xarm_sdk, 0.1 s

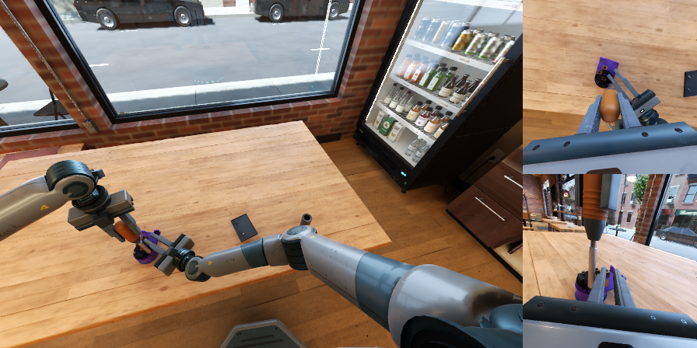R 514 368 69, 58 80 -18, 81 -59 0, 17. L 470 370 200, 1 0 -100, 38 -93 0, 34. Base. Camera 134 -7 778, 68 -9 -73, -13 -99 0
right.set_servo_cartesian([513.7, 367.8, 69.3, -179.5, -79.8, 53.6])
right.set_gripper_position(115)
left.set_servo_cartesian([469.6, 370.4, 199.9, 179.9, -0.3, 22.3])
left.set_gripper_position(229)
base.move(0.0, 0.0, 0.0)

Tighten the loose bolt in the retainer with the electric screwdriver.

right.set_servo_cartesian([514.1, 367.2, 67.5, -180.0, -79.5, 54.0])
left.set_servo_cartesian([469.6, 370.6, 235.7, 179.9, -0.3, 22.3])
left.set_gripper_position(162)
base.move(0.1, 0.0, 0.0)
